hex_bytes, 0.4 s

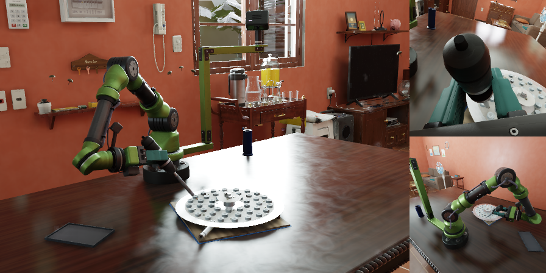R -142 311 1170, 78 15 61, 61 -41 -68, 36. Camera 1228, -1 21 98, 100 3 0

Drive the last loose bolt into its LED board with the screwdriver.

7EE80D80F800800800B7A
